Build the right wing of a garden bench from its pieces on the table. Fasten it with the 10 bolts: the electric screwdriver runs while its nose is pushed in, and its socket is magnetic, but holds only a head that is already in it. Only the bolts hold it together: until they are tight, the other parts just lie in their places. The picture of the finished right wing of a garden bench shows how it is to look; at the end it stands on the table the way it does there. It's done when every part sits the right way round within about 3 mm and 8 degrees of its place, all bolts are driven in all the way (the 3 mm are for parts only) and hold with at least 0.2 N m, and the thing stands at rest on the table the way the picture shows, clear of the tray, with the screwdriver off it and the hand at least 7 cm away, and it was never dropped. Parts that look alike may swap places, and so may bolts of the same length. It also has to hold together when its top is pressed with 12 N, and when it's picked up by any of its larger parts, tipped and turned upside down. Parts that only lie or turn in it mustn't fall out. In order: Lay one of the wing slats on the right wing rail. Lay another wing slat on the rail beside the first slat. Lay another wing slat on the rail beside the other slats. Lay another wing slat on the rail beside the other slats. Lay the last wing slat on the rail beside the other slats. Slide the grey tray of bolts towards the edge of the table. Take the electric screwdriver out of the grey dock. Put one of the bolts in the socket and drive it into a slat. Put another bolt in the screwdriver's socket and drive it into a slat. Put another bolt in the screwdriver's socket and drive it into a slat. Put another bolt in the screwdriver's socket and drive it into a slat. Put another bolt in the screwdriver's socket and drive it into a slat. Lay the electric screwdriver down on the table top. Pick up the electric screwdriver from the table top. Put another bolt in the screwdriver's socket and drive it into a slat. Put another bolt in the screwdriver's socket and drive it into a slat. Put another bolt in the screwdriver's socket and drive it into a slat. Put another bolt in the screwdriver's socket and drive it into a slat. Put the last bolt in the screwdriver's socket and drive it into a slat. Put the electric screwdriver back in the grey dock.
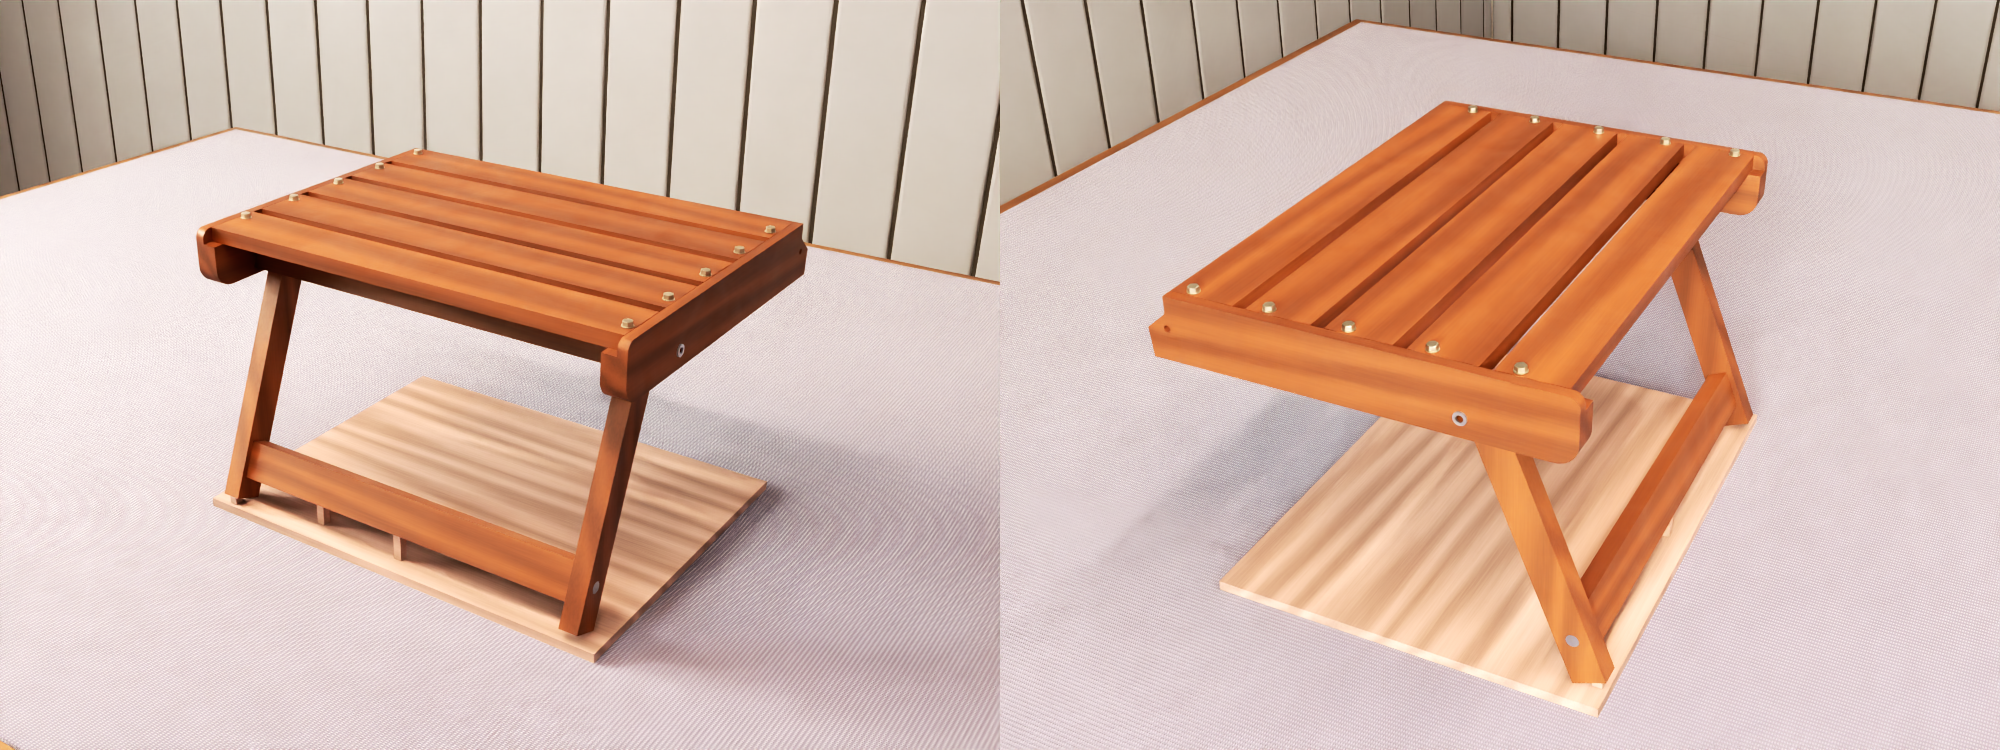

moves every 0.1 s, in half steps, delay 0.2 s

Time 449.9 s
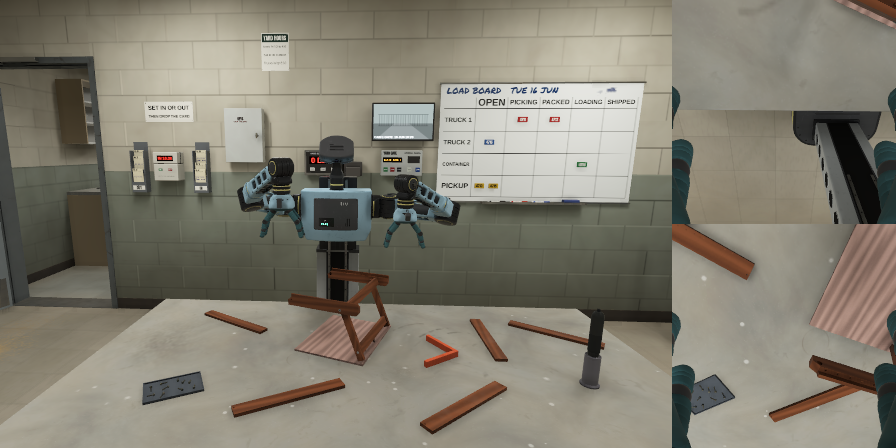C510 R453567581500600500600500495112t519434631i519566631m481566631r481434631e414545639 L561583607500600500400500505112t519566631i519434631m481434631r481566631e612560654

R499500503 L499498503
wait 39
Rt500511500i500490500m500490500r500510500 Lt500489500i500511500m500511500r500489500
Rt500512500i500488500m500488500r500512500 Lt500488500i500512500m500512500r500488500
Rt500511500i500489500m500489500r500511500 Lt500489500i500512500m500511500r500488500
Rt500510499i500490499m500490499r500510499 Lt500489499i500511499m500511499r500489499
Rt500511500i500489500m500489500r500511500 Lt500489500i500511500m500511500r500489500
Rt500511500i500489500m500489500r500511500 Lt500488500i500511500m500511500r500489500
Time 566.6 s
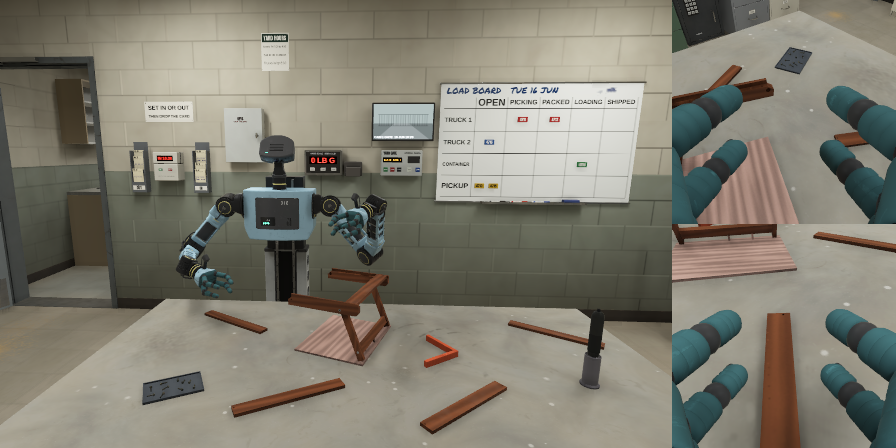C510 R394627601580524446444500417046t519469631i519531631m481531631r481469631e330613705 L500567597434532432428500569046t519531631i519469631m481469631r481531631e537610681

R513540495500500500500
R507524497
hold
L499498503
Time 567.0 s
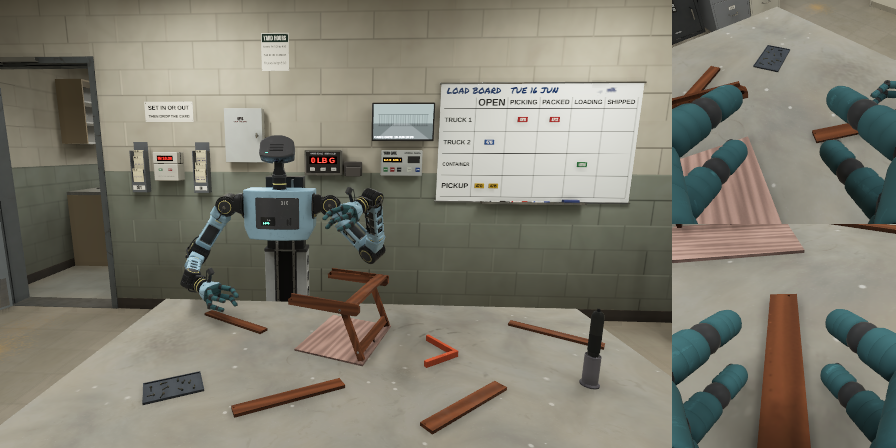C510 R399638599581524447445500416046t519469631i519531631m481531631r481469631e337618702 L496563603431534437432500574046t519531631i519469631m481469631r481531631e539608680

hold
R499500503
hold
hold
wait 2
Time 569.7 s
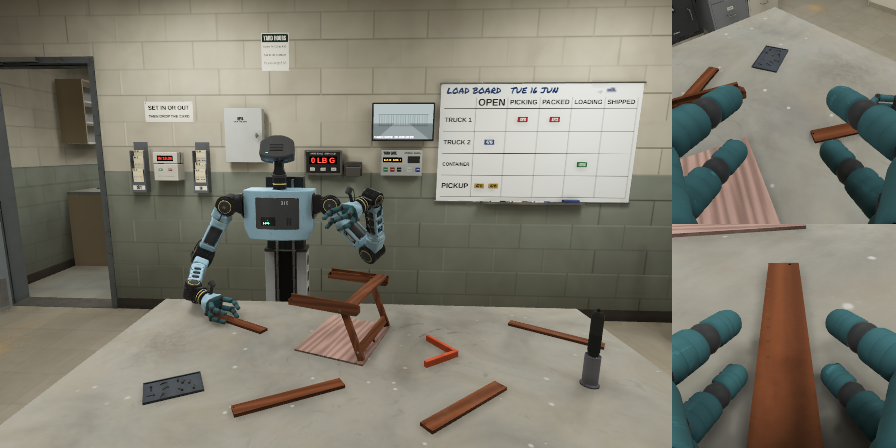C510 R399649599581524447445500416046t519469631i519531631m481531631r481469631e342621702 L496563603430534437433500574046t519531631i519469631m481469631r481531631e539608679

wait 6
R499502503
hold
hold
R501502502
R501504502
hold
hold
R498502501501500502500t500508500i500492500m500492500r500508500
Rt500512500i500488500m500488500r500512500
Rt500512500i500488500m500488500
Rt500505500i500493500m500487500r500513500
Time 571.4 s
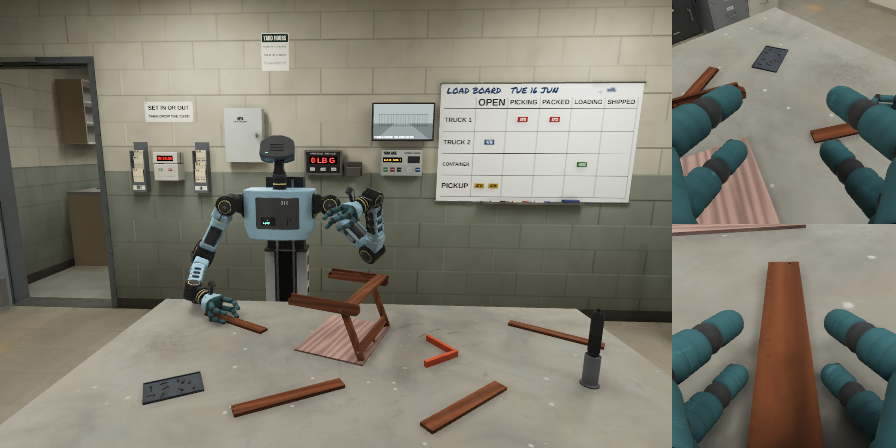C510 R399649599581524447445500416035t519475631i519526631m481529631r481471632e342621702 L496563603430534437433500574046t519531631i519469631m481469631r481531631e539608679

Rt500505500i500495500m500499499r500503499
R501504502t500504498i500494498m500492497r500509497
Rt500512495i500483493m500480492r500521492
Rt500517492i500474487m500468486r500532486
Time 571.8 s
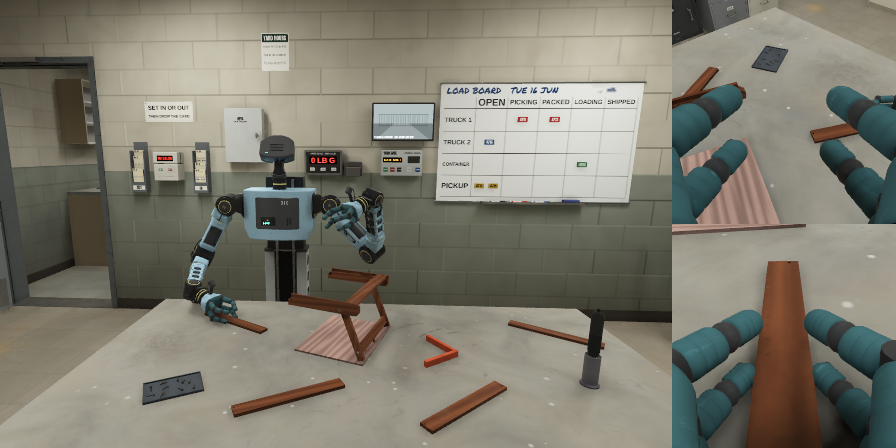C510 R399649599581524447445500416019t519483631i519518631m481525632r481475632e342621702 L496563603430534437433500574046t519531631i519469631m481469631r481531631e539608679

Rt500518491i500473484m500463482r500537482
R498502501t500511495i500483490m500465484r500535484
Rt500508497i500488493m500468485r500533485
Rt500507497i500489494m500469486r500532486
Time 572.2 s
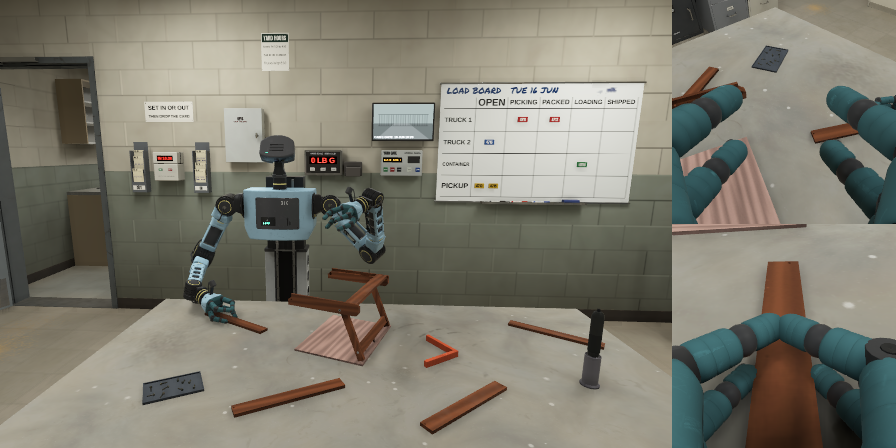C510 R399649599581524447445500416000t519492627i519504625m481523631r481476631e342621702 L496563603430534437433500574046t519531631i519469631m481469631r481531631e539608679

Rt500506497i500491495m500471487r500530487
R498504501t500505498i500492496m500472489r500529488
Rt500504498i500493496m500473489r500528489
Ri500493497m500474490r500527490
Rt500503499i500494497m500475490r500526490
hold
Ri500494497
R499502503m500476491r500525491
Rt500503499i500495498
R498504501m500477491r500524491
hold
Rt500502499i500496498m500477492
hold
R499502503m500478492r500523492
hold
